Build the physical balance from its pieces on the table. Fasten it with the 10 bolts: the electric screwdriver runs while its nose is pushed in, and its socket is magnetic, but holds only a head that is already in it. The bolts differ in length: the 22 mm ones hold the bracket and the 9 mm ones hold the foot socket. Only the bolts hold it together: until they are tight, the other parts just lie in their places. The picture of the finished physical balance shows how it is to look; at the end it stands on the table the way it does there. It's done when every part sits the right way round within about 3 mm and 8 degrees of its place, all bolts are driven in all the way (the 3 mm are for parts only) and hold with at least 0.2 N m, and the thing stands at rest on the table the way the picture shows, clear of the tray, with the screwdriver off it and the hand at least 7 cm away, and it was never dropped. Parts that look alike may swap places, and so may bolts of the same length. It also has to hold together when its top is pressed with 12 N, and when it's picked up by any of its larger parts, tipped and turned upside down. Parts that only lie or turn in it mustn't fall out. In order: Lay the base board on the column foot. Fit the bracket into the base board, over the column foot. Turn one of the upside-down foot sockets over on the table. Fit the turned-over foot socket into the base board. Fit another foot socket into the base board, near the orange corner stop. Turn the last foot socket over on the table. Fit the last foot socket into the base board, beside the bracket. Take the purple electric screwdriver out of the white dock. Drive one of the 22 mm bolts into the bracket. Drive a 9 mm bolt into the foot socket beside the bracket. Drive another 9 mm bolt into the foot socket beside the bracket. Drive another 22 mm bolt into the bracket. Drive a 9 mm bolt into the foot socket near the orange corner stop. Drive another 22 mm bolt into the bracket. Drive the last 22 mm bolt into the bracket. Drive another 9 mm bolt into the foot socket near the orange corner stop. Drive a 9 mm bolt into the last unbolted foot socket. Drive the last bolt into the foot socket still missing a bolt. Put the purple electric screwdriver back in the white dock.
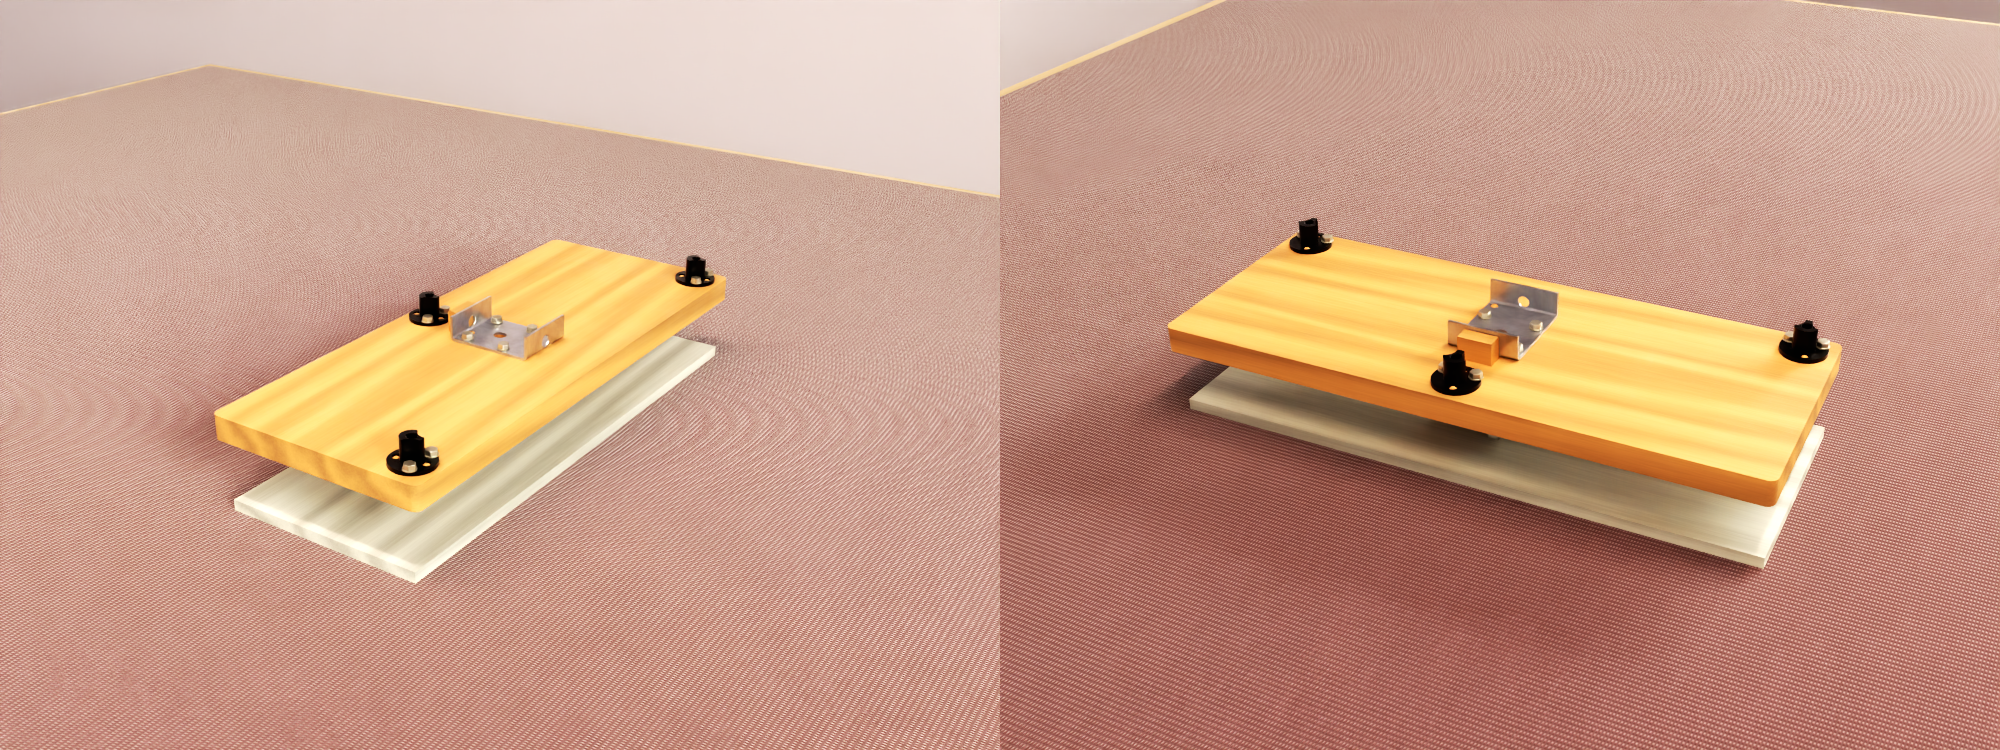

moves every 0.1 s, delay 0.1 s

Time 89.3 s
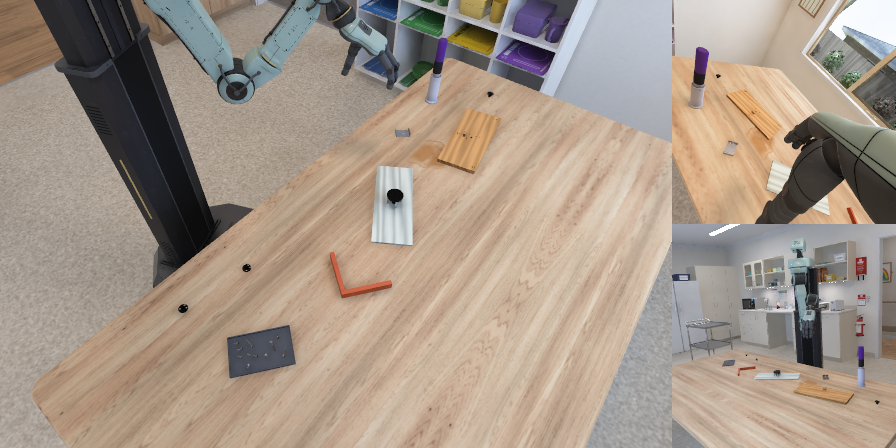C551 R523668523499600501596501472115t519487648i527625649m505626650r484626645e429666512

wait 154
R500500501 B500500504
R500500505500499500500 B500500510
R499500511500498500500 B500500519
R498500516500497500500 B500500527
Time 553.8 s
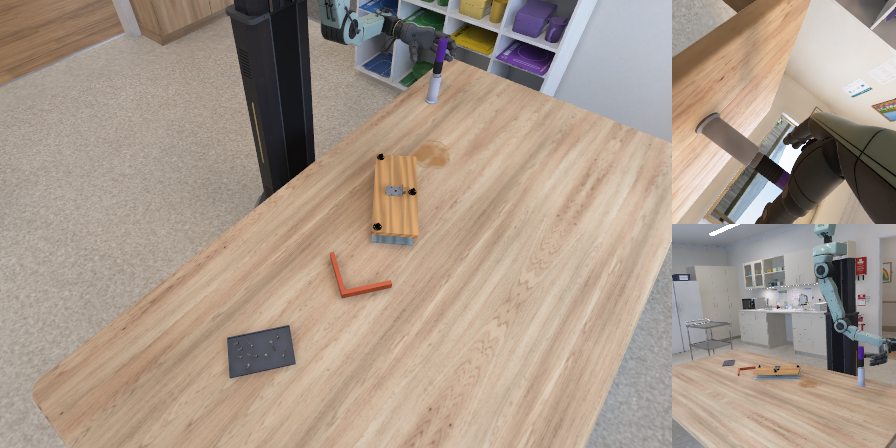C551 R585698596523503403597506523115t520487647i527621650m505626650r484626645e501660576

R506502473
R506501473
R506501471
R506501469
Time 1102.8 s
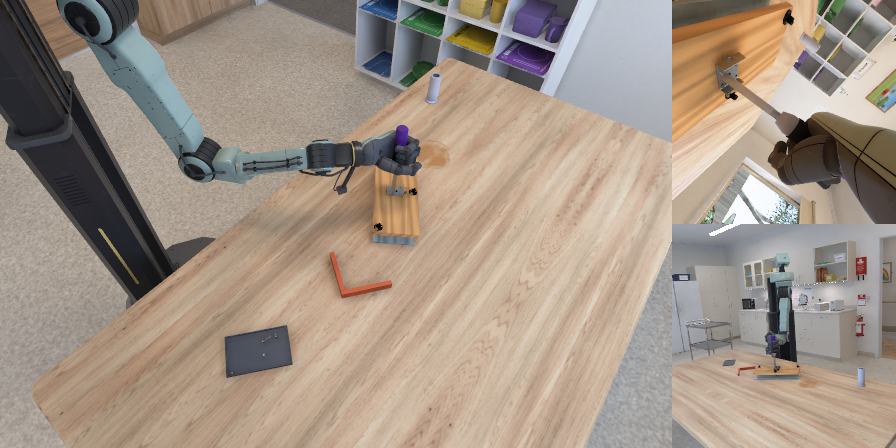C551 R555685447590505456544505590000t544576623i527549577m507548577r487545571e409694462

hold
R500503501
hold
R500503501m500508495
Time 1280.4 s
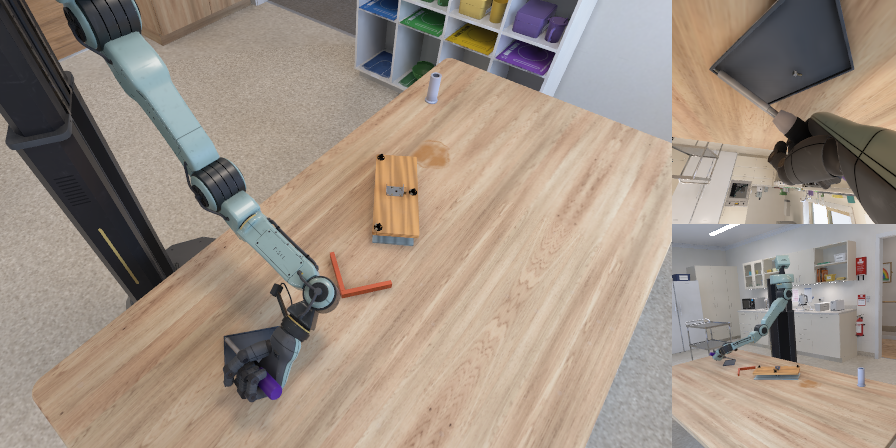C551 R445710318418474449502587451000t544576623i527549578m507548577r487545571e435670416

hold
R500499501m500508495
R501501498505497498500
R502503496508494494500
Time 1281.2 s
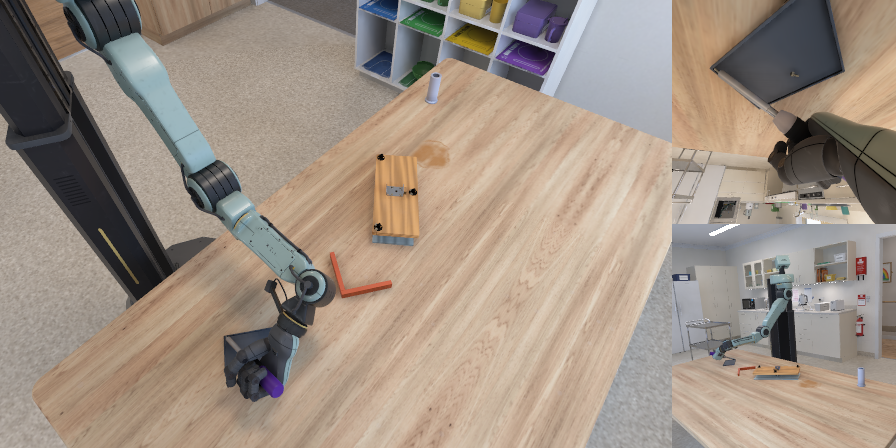C551 R446712316422493438520591465000t544576623i527549578m507548577r487545571e427678420

R502506495511492488500
R502506496511492488500
R503506496511492488500
R504507497512492488500
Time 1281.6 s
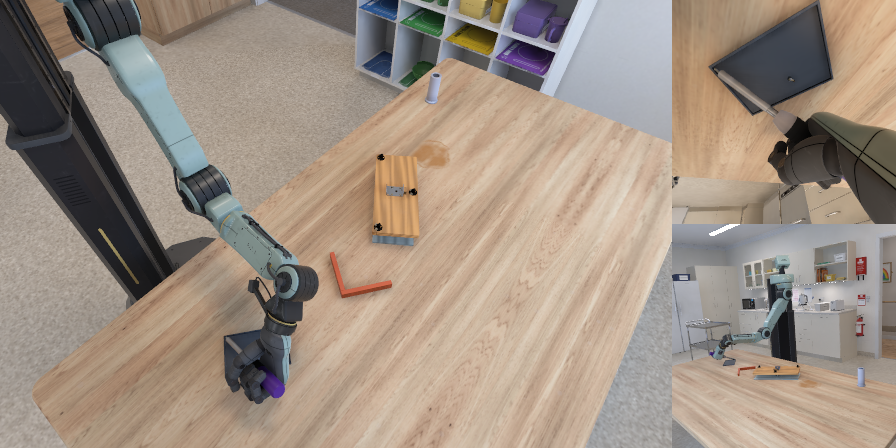C551 R447717314431517430539590484000t544576623i527549578m507548577r487545571e421682421

R504507497512492488500
R504506497511492488500
R504506497511493488500m500508496
R505506497511493488500
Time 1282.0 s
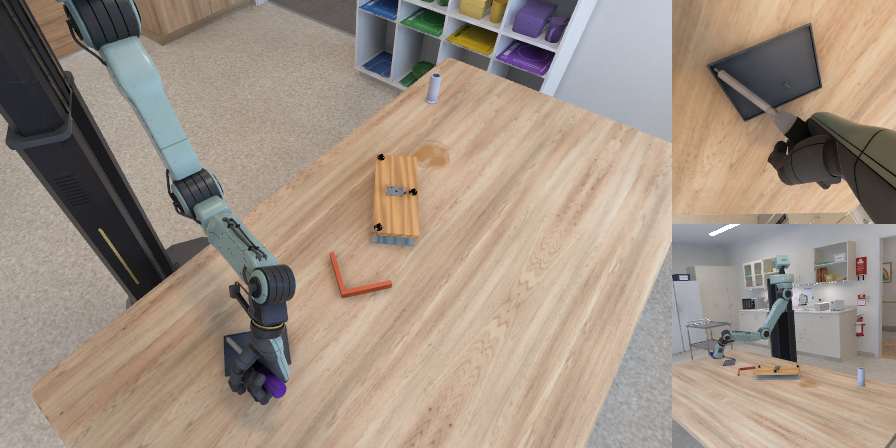C551 R450721313445540427555583504000t544576623i527549578m507548577r487545571e417682418

R505505498512492488500
R504505499511492489500
R502502499507495492500
hold
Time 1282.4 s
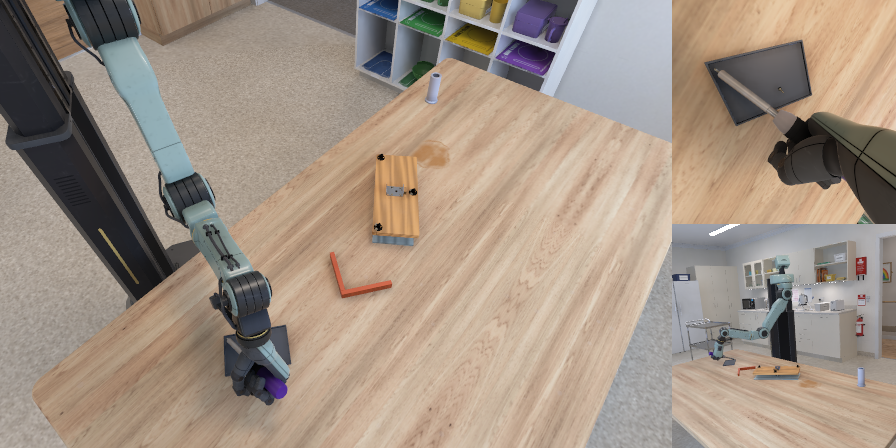C551 R453724312461559429566572523000t544576623i527549578m507548577r487545571e413681414

hold
R500500501501500500500
Ri501507492
hold
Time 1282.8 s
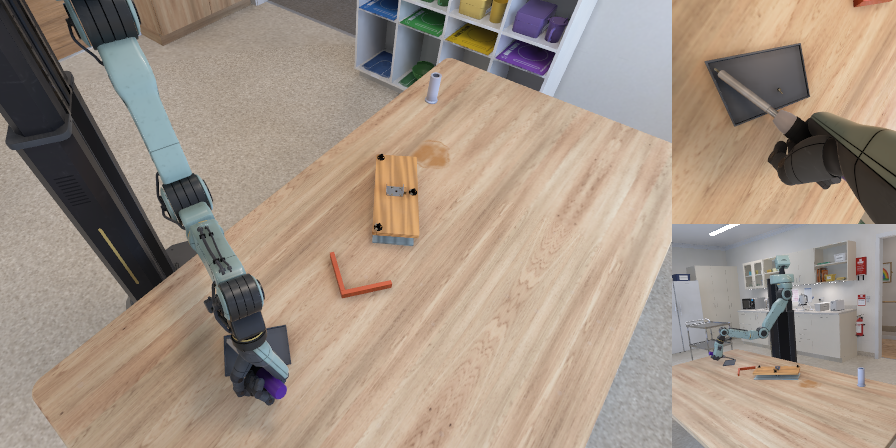C551 R453724312463560429567570524000t544576623i527549578m507548577r487545571e413681414

hold
hold
Rm500508495
hold
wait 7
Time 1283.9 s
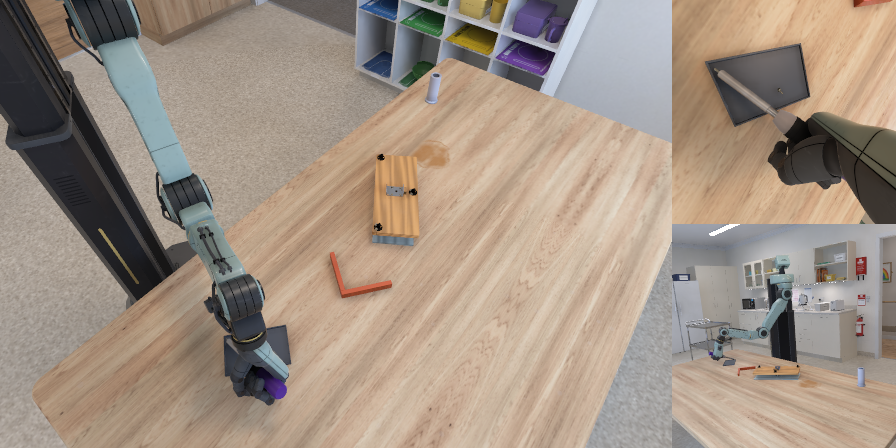C551 R453724312462560429567570524000t544576623i527549577m507548577r487545571e413681414

Ri500507493
hold
Rr499502498
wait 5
Rr500501497
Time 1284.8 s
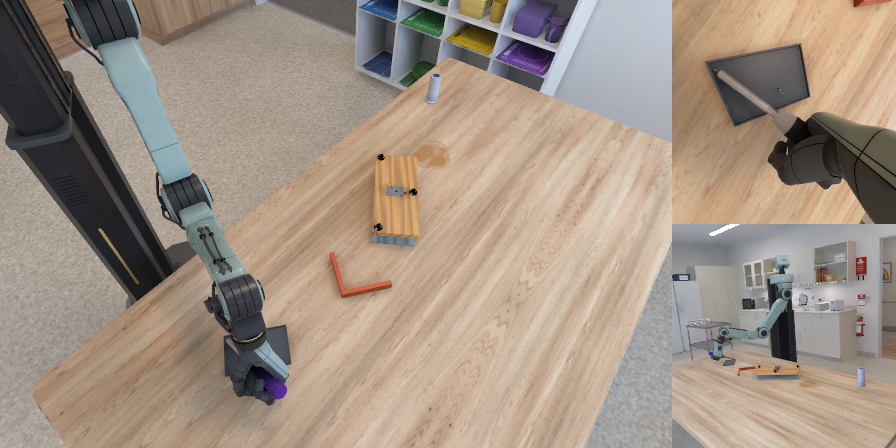C551 R453724312462560429567570524000t544576623i527549577m507548577r486545571e413681414

Ri501507493
hold
hold
hold
Rr501502497
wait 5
Rr499501498
hold
hold
hold
hold
R502497503501500499500
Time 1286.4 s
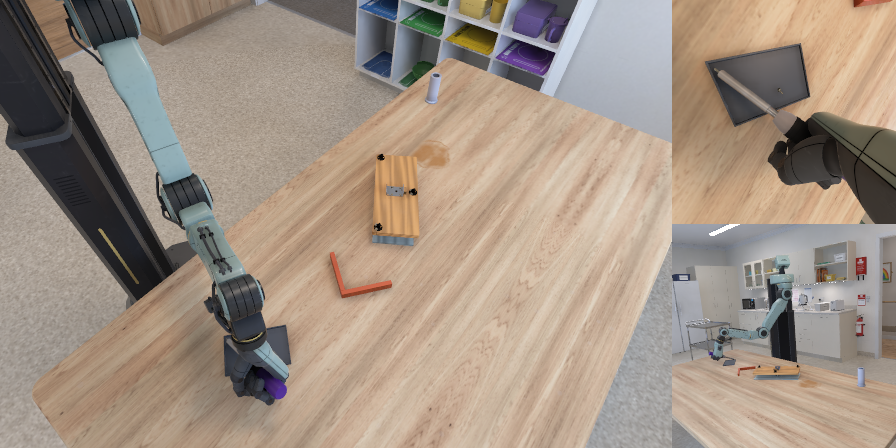C551 R453724312462560429567570524000t544576623i527549578m507548577r486545571e413681414

R508492511501498497500r500502497
R515487519500496496500
R519486525500494495500
R521486529501493494500
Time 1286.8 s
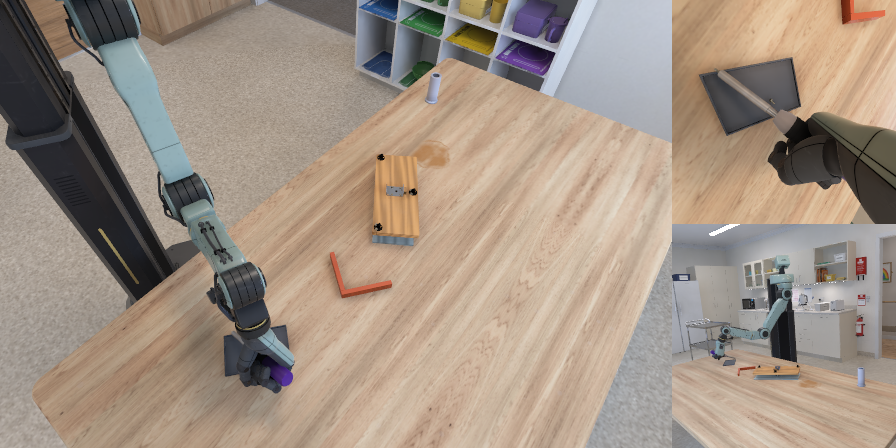C551 R459720319470562427569567528000t544576623i527549578m507548577r487545571e413684419

R524489533501492493500
R527491535501492492500
R528491537500492492500
R527490538500491492500
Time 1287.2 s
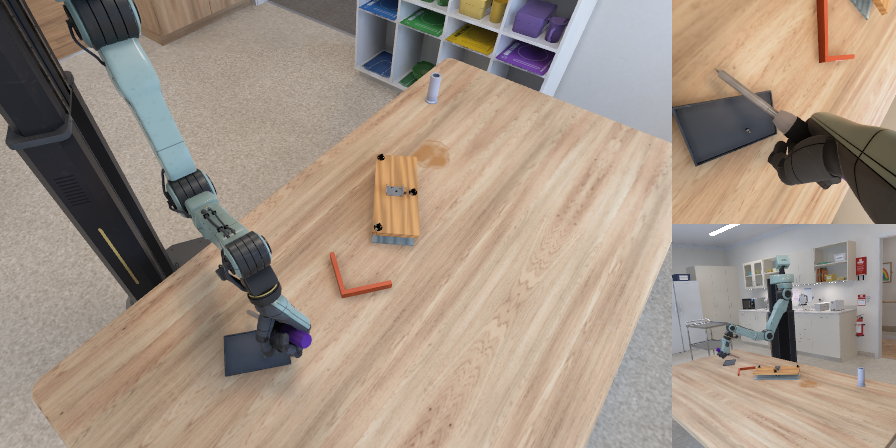C551 R471716334486564424572559537000t544576623i527549578m507548577r487545571e411689428

R527490539501491492500
R527489538501492492500
R526488538501492492500
R526488538501491491500
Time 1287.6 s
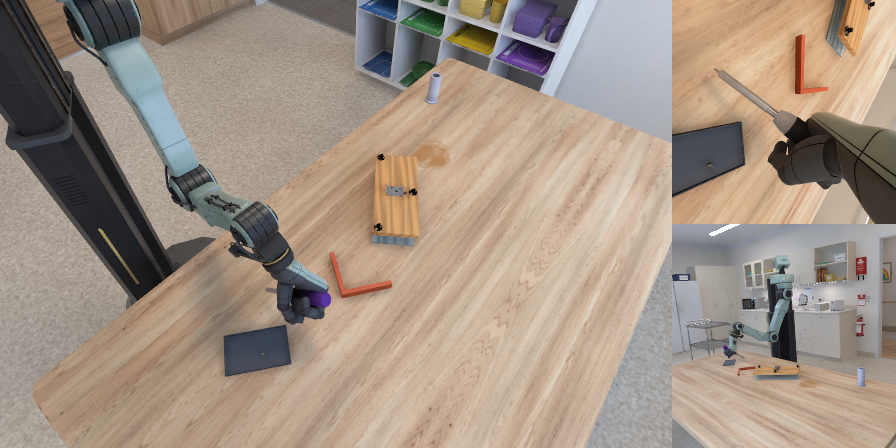C551 R484711352504565424573550546000t544576623i527549578m507548577r487545571e410693436

R526488538501491491500
R525488538500491492500
R524489539500491492500
R523488539501491492500
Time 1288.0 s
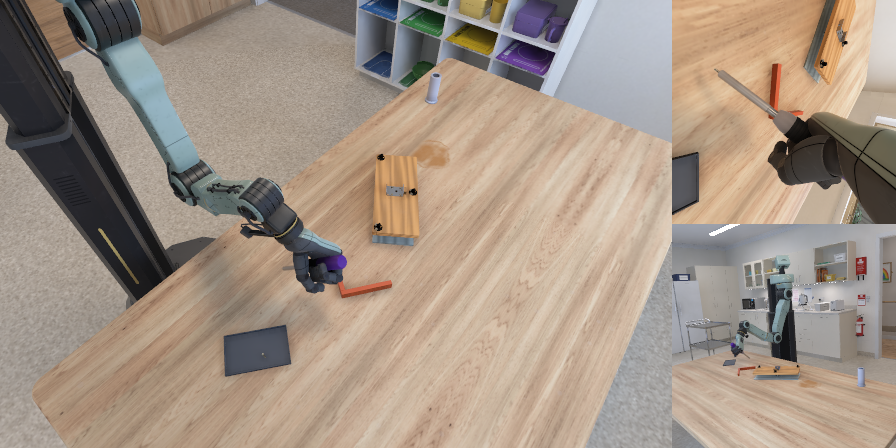C551 R495706369522562425572541556000t544576623i527549577m507548577r487545571e408696443

R523488539501491492500
R524487540501491491500
R524488541501491492500
R524488541500490492500m500509496
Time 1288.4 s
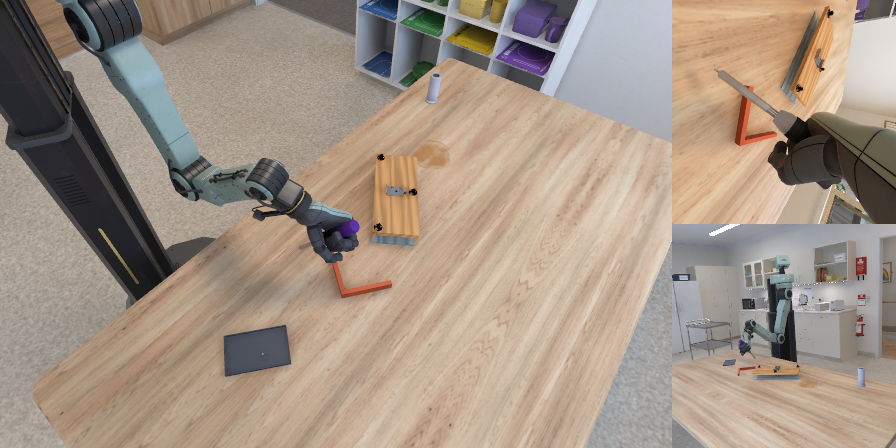C551 R506700387539559429569532565000t544576623i527549577m507548577r487545571e406698449

R522489541500490492500r501502497
R520489540501491491500
R519488540501491491500
R520488540501490492500r500502497
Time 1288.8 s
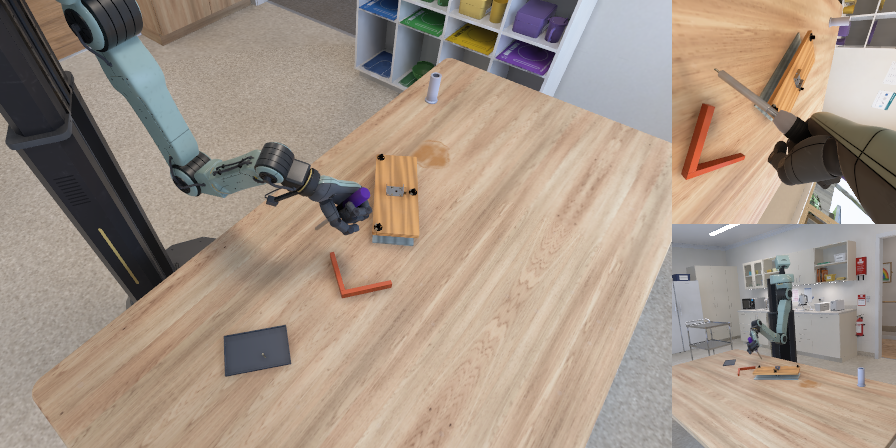C551 R516695405556553436563524574000t544576623i527549578m507548578r487545571e404699455

R521488540500490492500
R520489540500490491500
R518488540501490491500r499502497
R517488541501490492500
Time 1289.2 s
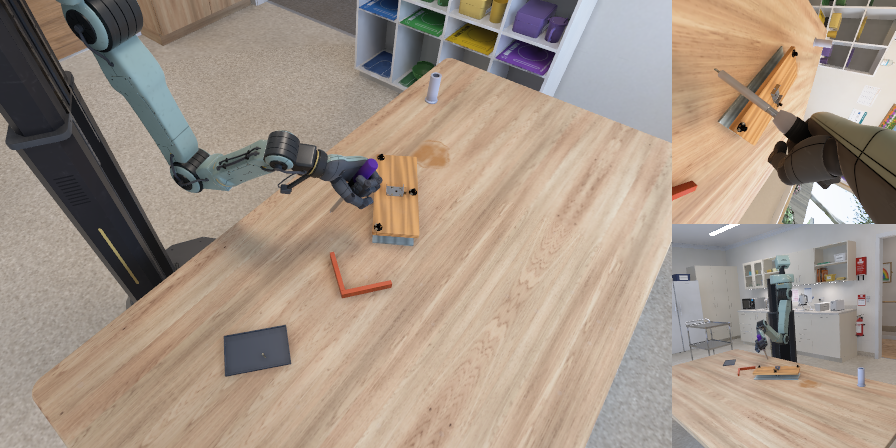C551 R526690424571544445554516583000t544576623i527549578m507548578r487545571e403700458

R517488541500490492500m500508495
R516489540500490491500
R516488540501490491500
R517487540501490491500
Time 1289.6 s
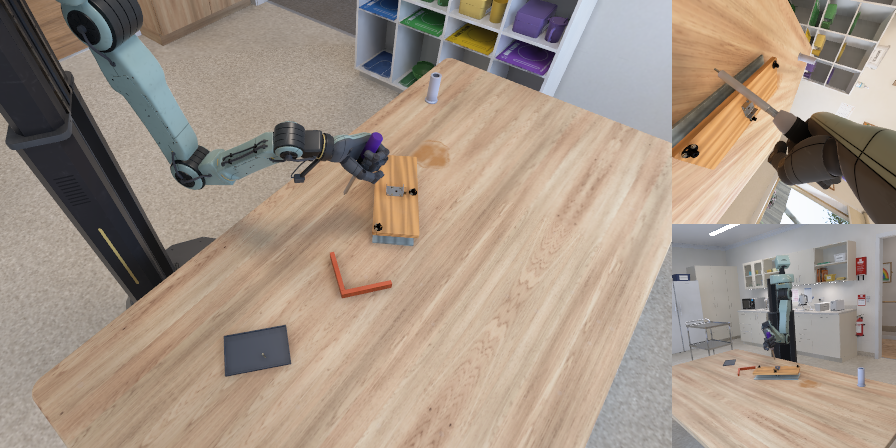C551 R533685442583534456543510590000t544576623i527549578m507548577r487545571e402700461

R517487541500490491500m499508495
R517487542500490492500
R517487542500490492500
R516488541500489491500
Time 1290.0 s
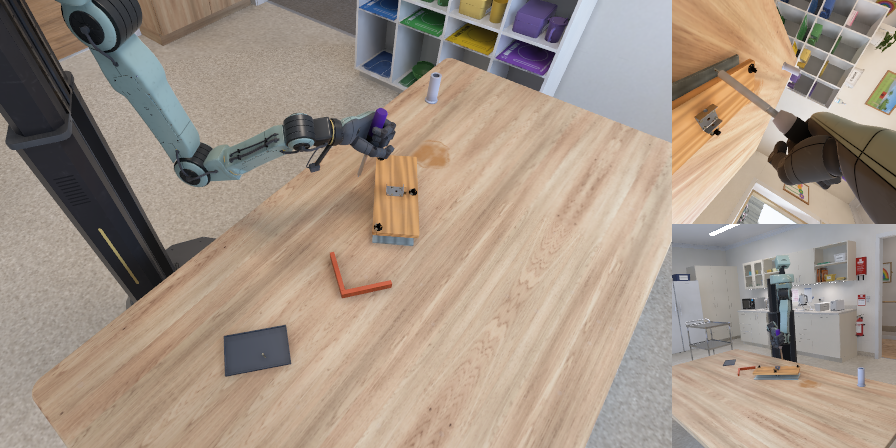C551 R541678462592522468531505595000t544576623i527549578m507548577r487545571e405700464

R515489540500489491500
R514489539501490491500
R512494535501490492500
R511501530500491493500
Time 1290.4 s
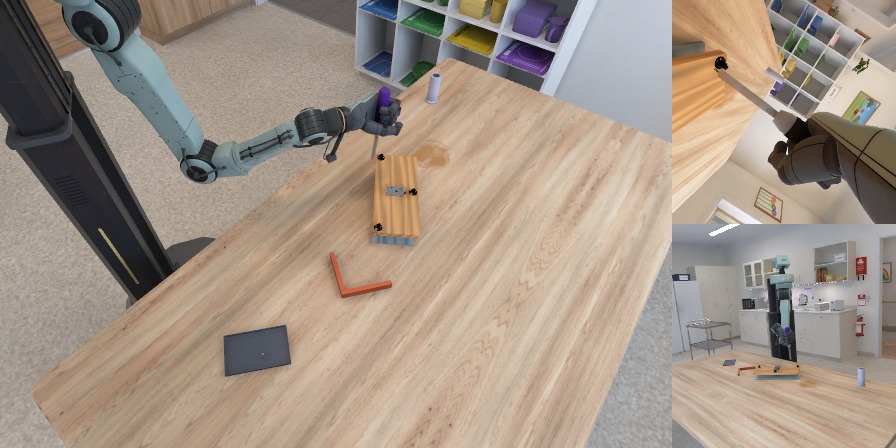C551 R547674479598509483517502598000t544576623i527549577m507548577r487545571e408699466

R509507523500493495500m500508495
R506511516500495497500
R503513509
R500514503500499500500
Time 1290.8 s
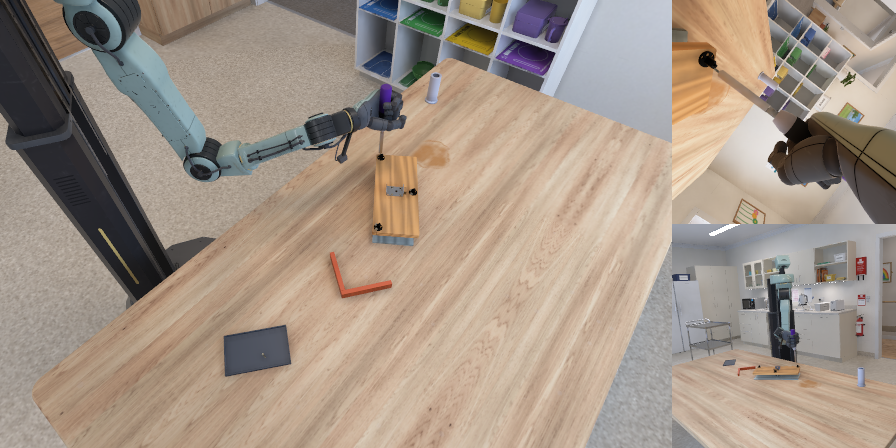C551 R550678488599503490510501599000t544576623i527549577m507548577r487545571e409699467

R499508500
hold
R500499499
Rm500509496
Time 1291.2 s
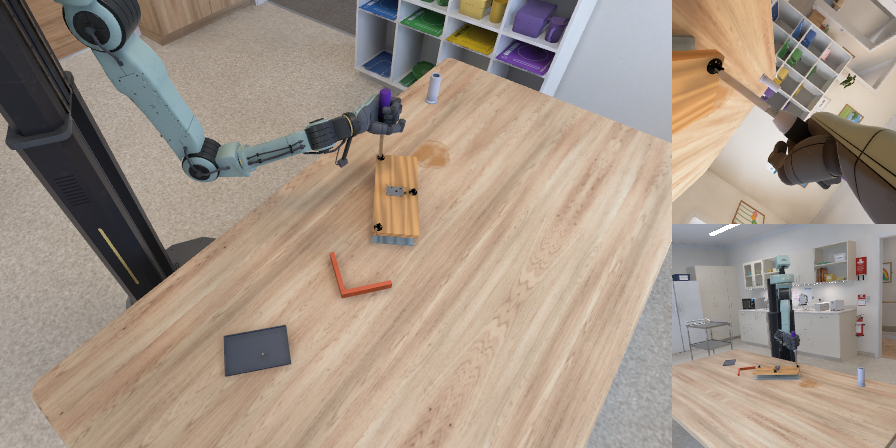C551 R550680487599503490510501599000t544576623i527549577m507548577r487545571e408699467

hold
R500499500500500501500
hold
R500499500500500501500r500502497
Ri501507492
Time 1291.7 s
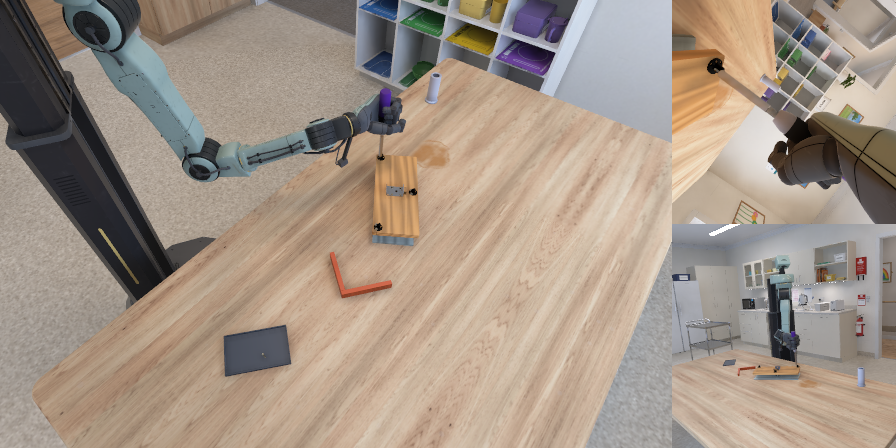C551 R550680487599503490510501599000t544576623i527549578m507548577r487545571e408699467

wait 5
Rm501508495
hold
hold
Ri500507493m500508495
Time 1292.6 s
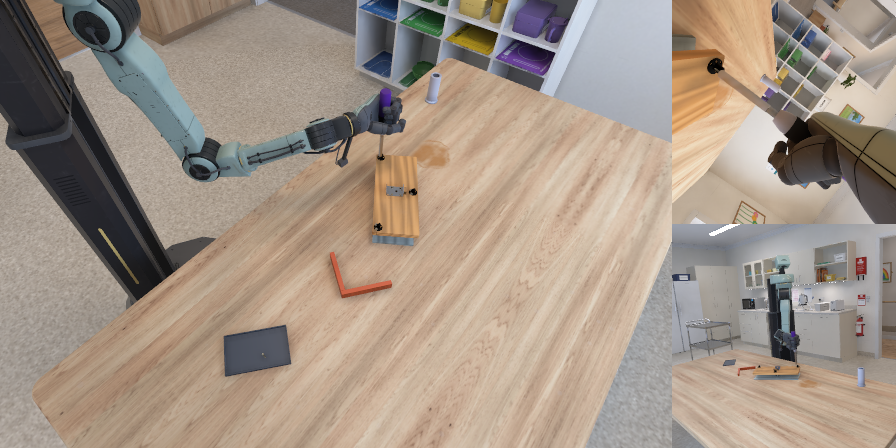C551 R550680487599503490510501599000t544576623i527549577m508548577r487545571e408699467

hold
hold
hold
Rm499508496
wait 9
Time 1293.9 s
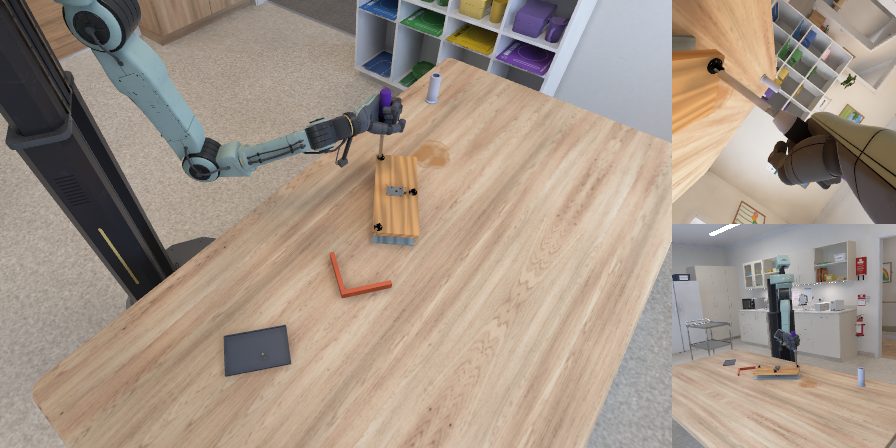C551 R550680487599503490510501599000t544576623i527549577m507548577r487545571e408699467

Ri501507493
hold
Rr500502498
Rm500508495
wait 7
Rr500501497
hold
hold
hold
hold
Rm500509496
hold
hold
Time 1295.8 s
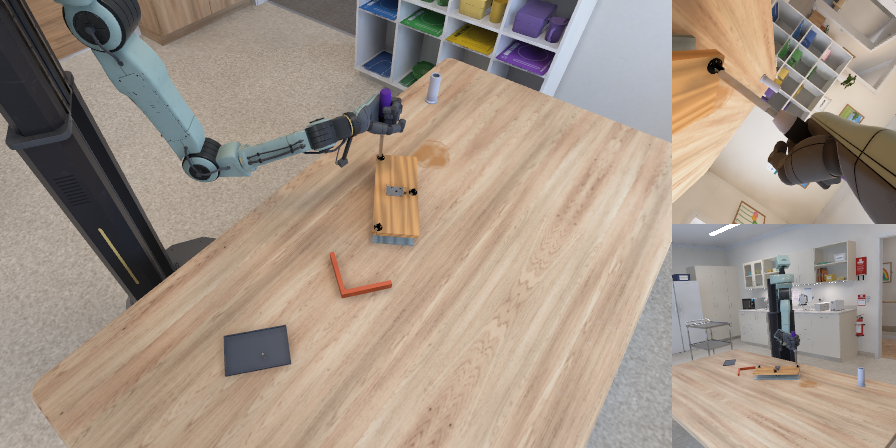C551 R550680487599503490510501599000t544576623i527549577m507548577r487545571e408699467

hold
hold
Rr500502497
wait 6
Rr499502497
Rm500508495
hold
hold
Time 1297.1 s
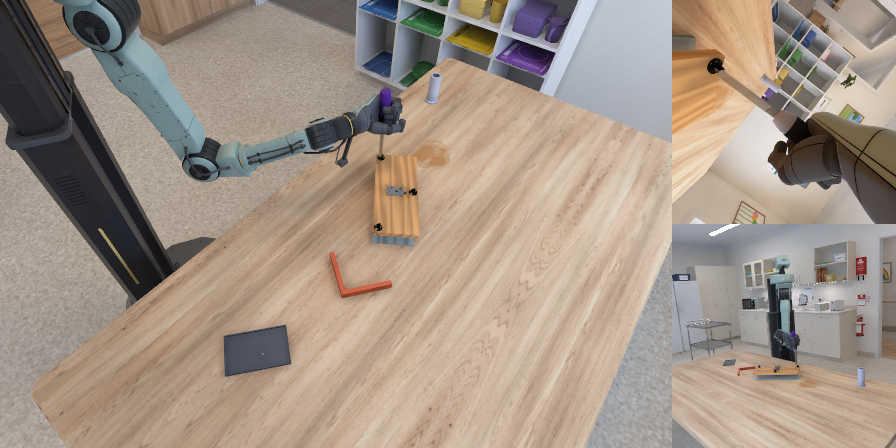C551 R550680487599503490510501599000t544576623i527549577m507548577r486545571e408699467

hold
hold
hold
Rr500502498
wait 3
Ri500508493
hold
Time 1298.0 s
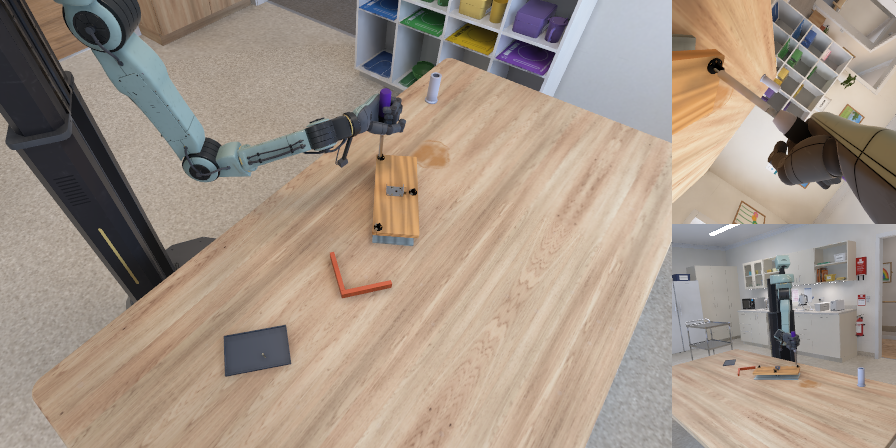C551 R550680487599503490510501599000t544576623i527549577m507548577r486545571e408699467

hold
Rr501502497
hold
hold
Ri501507493
hold
hold
Rr499502497
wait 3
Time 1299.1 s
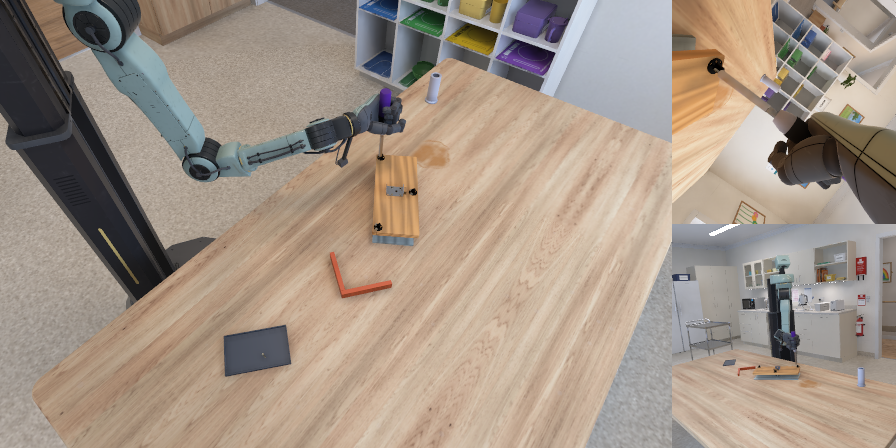C551 R550680487599503490510501599000t544576623i527549578m507548577r487545571e408699467

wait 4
R499500500
R499501501m500509496
R499502502
hold
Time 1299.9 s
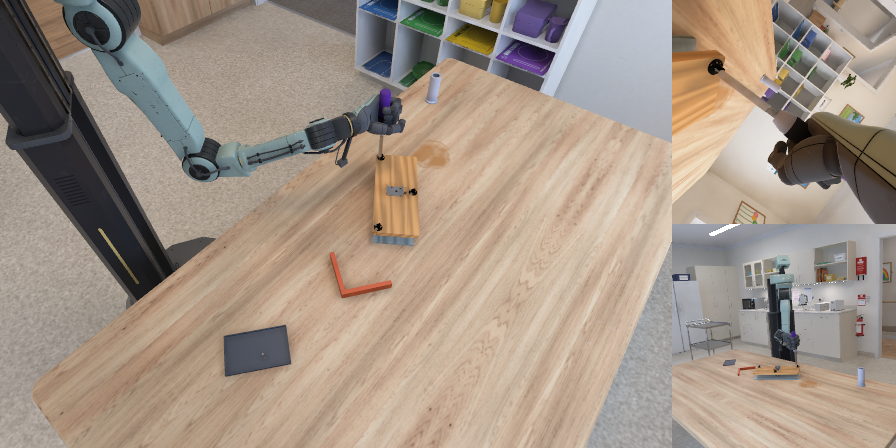C551 R550681488599503490510501599000t544576623i527549578m507548577r487545571e408699467

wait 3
Ri501507493
R500500500
R500503500e501505500
R500505500
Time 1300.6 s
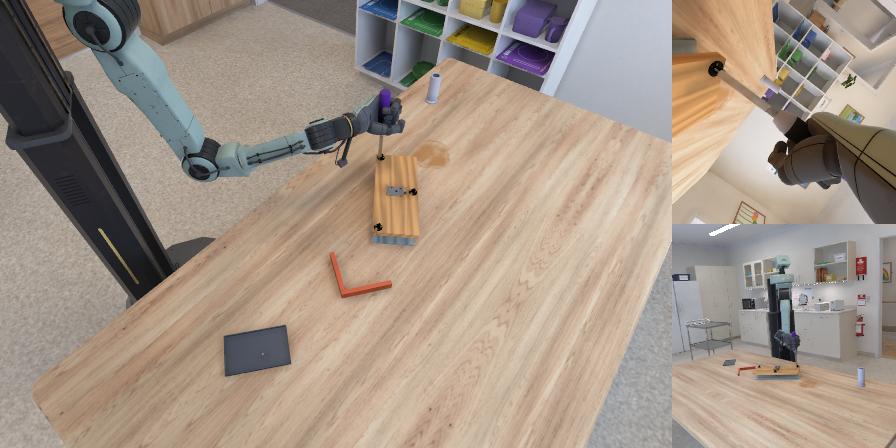C551 R550682488599503490510501599000t544576623i527549578m507548578r487545571e408700467

R500503500
Rm499508495
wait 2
Rm500508495
hold
R499500499r500501496
hold
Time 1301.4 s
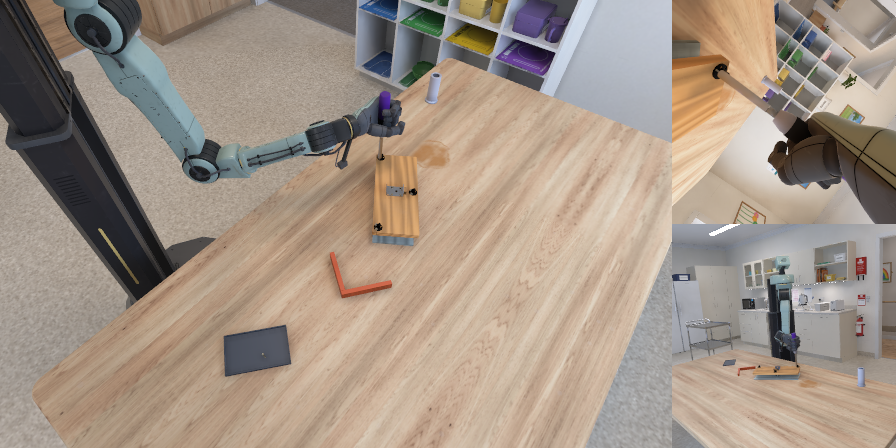C551 R550683488599503490510501599000t544576623i527549578m507548577r487545571e408700467

R499501499
R499501499
R499502499500500500500
hold
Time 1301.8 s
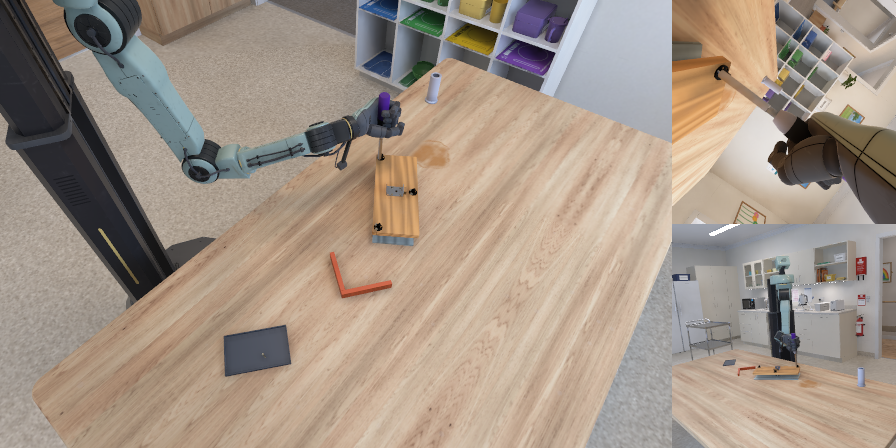C551 R550683488599503490510501599000t544576623i527549577m507548577r487545570e407700467

Rr500502497
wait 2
R500501501r500502498
R501501502
R502501503
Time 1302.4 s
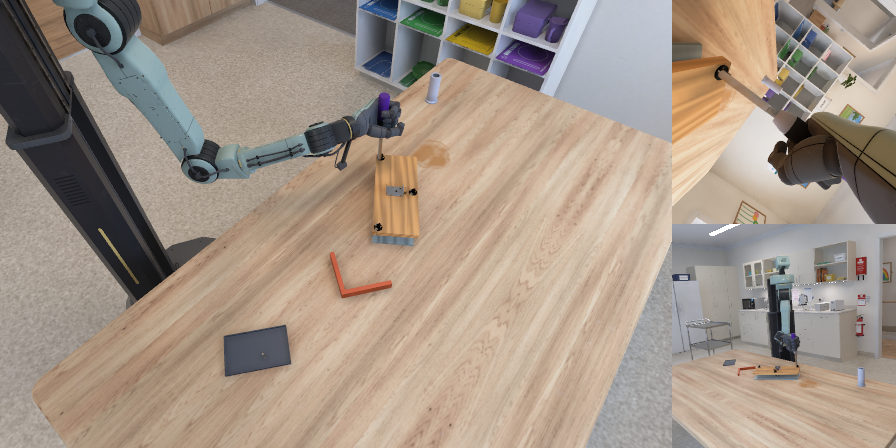C551 R550683488599503490510501599000t544576623i527549578m507548577r487545570e408700467

R500501502
R497500499
R499501498
R502501499
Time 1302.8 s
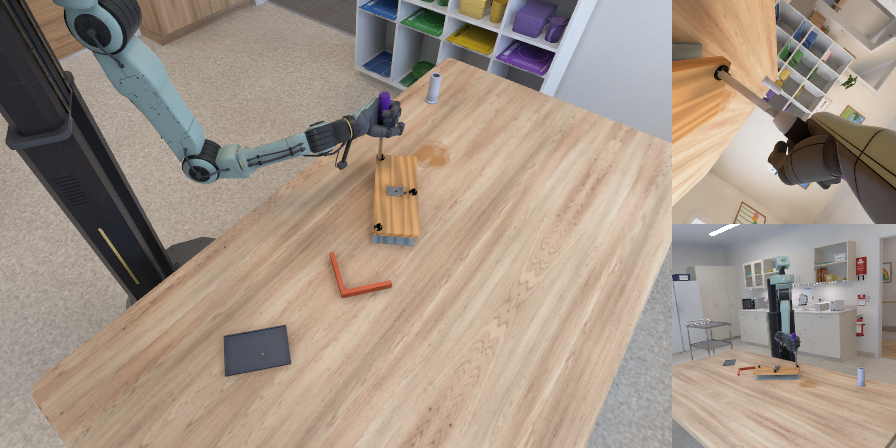C551 R550683488599503490510501599000t544576623i527549578m507548577r487545571e407700467

R501501501m500509496
R498500503
R498500502
R500501500
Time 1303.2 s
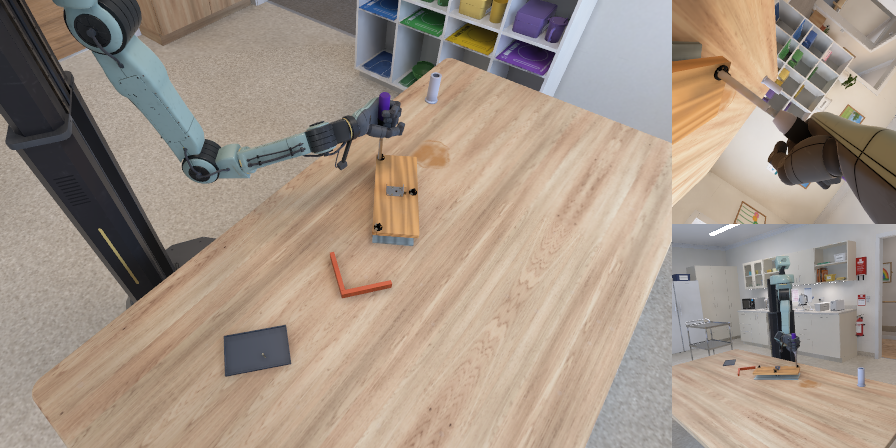C551 R550683488599503490510502599000t544576623i527549578m507548577r487545571e407700467

R500501499r500502497
hold
Ri500507493
hold
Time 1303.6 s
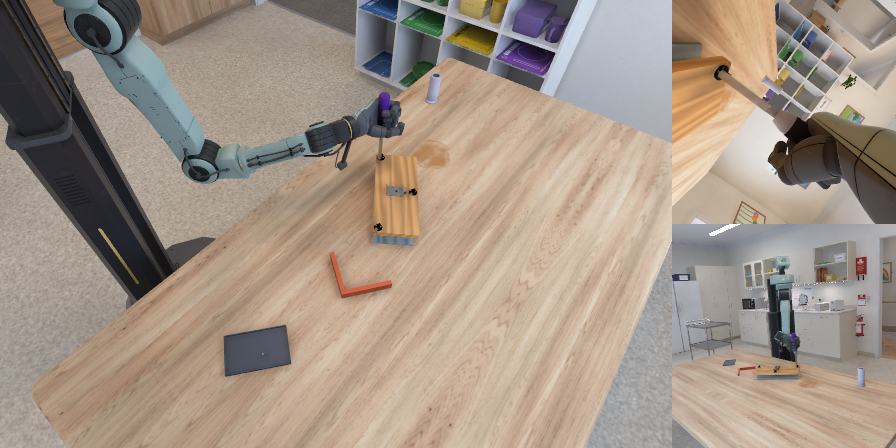C551 R550683488599503490510501599000t544576623i527549578m507548578r487545571e407700467

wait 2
R500502500
R500503500499500499500
R500503500m501508495
R500503500
R501504500
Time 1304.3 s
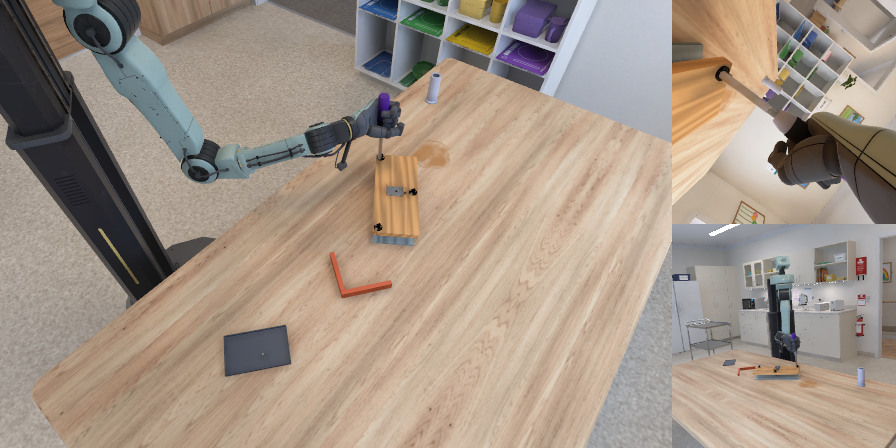C551 R550684488599502490510501599000t544576623i527549578m508548577r487545571e407700467

R501504500499500499500m500508495
hold
R500503500i501507493
hold
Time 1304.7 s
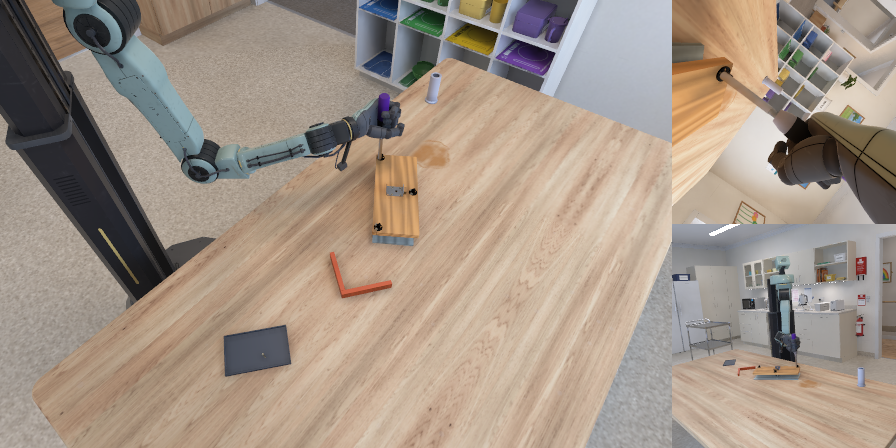C551 R550684488599502490510501599000t544576623i527549578m507548577r487545571e407700467

hold
hold
R501503500m499508495
hold
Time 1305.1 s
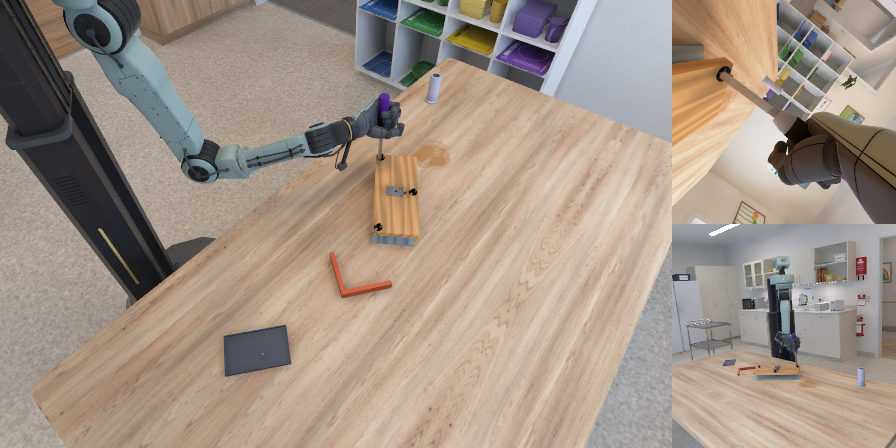C551 R550684488599503490510501599000t544576623i527549578m507548577r487545571e407700467

hold
R500503500
hold
Rr499502497
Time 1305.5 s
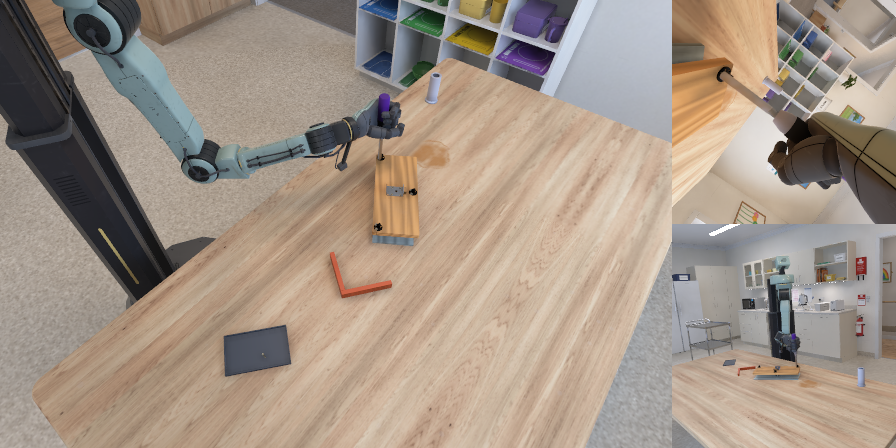C551 R550684488599503490510501599000t544576623i527549578m507548577r487545571e407700467

R500503500
Ri501507492
hold
R500504500m500508495
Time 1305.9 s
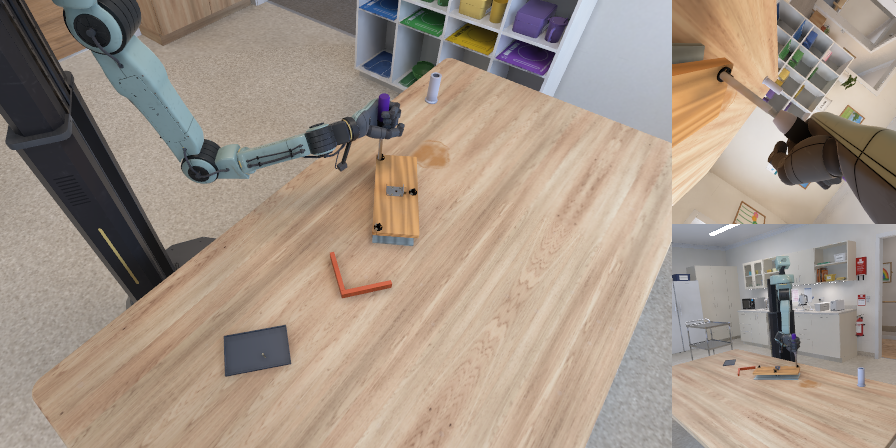C551 R550684488599502490510501599000t544576623i527549577m507548577r486545571e407700467

hold
hold
Rr500503497
hold
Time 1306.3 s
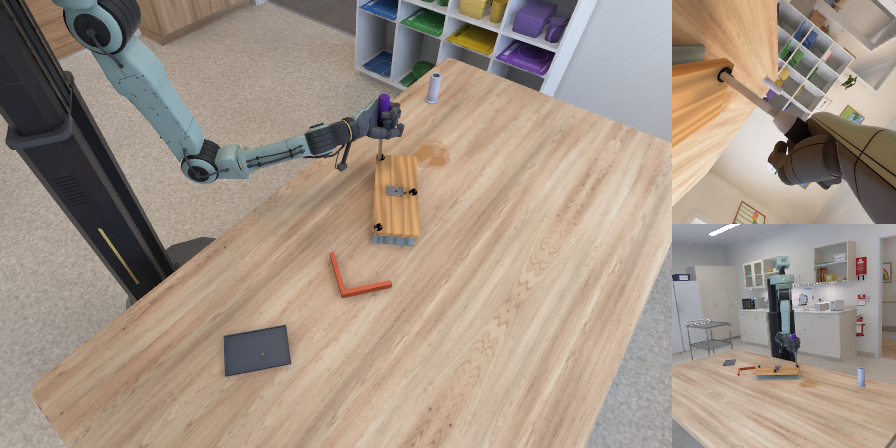C551 R550685488599502490510501599000t544576623i527549577m507548577r486545571e407700467

Rm501509496
Ri501507493r500502497
R500503499
hold
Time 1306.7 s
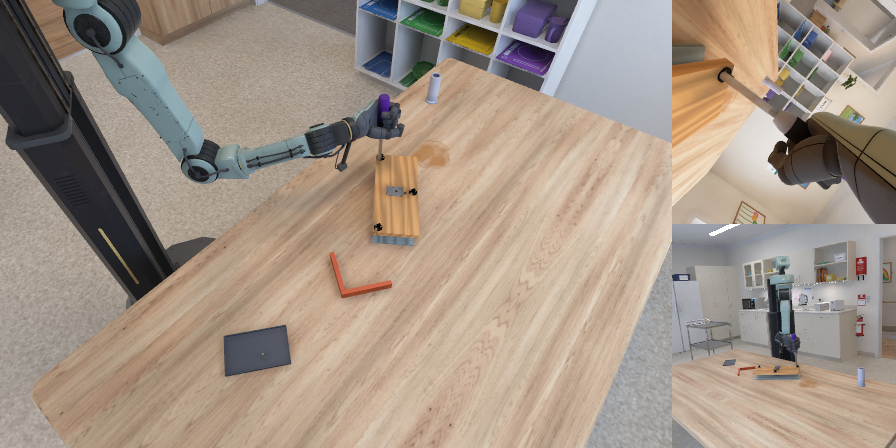C551 R550685488599502490510501599000t544576623i527549578m508548577r486545570e407700467

R500504500
hold
hold
Rm499508495r501502498
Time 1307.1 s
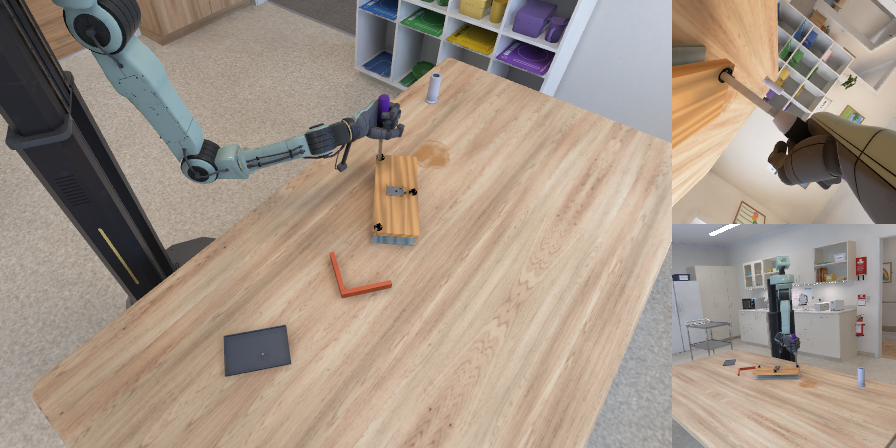C551 R550685488599502490510501599000t544576623i527549578m508548577r487545570e407700467

hold
hold
hold
hold
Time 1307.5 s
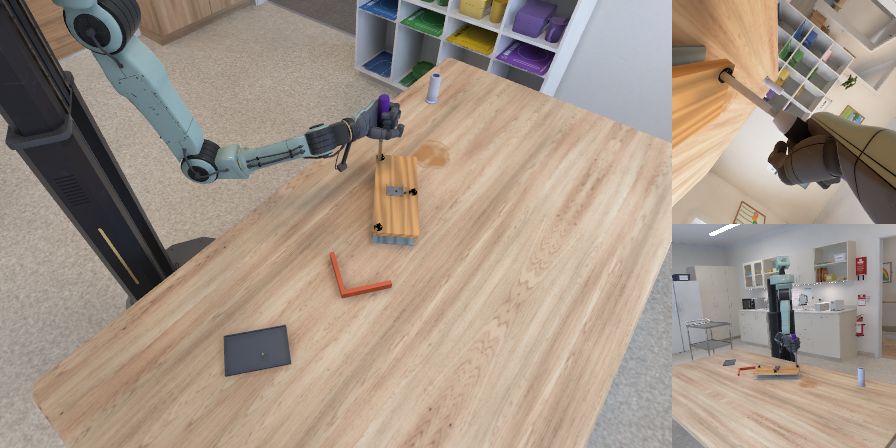C551 R550685488599502490510501599000t544576623i527549578m507548577r487545571e407700467

R501503499r499502498
Ri500507492
Rr499502497
R500503500
